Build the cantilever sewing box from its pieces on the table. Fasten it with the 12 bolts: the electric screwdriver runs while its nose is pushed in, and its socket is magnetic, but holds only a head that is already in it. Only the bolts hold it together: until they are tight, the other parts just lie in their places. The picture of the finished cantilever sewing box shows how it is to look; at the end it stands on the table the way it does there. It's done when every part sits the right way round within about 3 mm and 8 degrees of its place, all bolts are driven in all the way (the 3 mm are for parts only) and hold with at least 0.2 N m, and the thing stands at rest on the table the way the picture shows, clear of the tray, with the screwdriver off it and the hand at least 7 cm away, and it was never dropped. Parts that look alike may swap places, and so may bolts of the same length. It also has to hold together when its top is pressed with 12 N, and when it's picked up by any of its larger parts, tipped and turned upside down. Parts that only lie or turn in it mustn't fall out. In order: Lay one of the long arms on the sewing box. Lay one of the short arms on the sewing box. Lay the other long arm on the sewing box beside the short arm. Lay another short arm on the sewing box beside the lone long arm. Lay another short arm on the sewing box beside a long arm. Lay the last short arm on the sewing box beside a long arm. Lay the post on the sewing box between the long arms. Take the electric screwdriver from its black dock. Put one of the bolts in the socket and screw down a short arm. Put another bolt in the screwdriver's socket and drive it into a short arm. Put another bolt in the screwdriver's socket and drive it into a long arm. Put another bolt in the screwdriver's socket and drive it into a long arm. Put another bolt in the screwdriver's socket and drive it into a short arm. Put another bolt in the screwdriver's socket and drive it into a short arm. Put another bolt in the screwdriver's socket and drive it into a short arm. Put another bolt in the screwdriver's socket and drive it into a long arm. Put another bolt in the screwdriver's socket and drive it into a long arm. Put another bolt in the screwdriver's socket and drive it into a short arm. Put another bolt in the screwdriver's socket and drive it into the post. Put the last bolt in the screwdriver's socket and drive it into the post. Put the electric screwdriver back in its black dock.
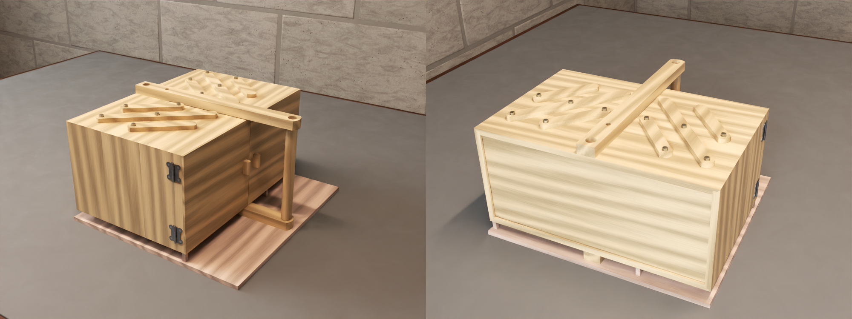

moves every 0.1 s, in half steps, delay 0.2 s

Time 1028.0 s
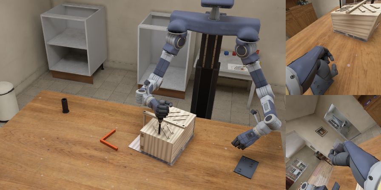C532 R545721568596497473472487405000t535564603i520538567m505537567r491533563l478531561e524747680 L638787576480591536587500549004t518466606i518439608m506456574r490460566l478461560e690742642

hold
Rl500510486
hold
hold
hold
hold
Rr499510490
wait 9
Rl499510485
Ri501507491
hold
hold
hold
hold
hold
hold
Rl500511486
hold
hold
hold
hold
hold
Ri500507492
hold
hold
hold
hold
Rl499510486
hold
hold
Ri501507492
Rm500508493
R499504503
R499502503
R497498502r498511491
R497494502
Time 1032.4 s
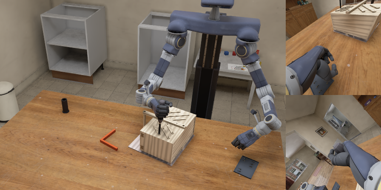C532 R545721568596497473473487405000t535564603i520538567m506537567r491533563l478531561e524747680 L638787576480591536587500549004t518466606i518439608m506456574r490460566l478461560e690742642

R495492503
R496488505
R498480504
R500472504r499510490
